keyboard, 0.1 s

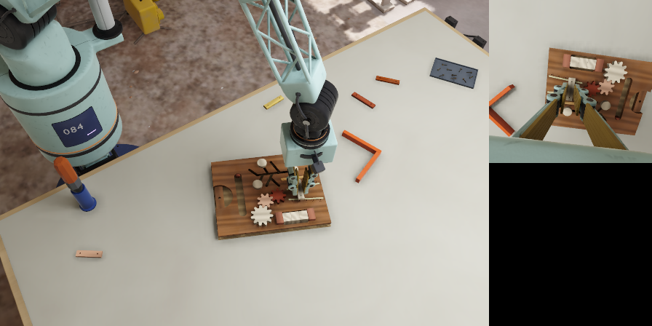R 140 1036 606, 0 100 0, -99 0 -12, 17. Base. Camera 1103, -1 83 55, 100 1 0

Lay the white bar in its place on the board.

> f1 x17
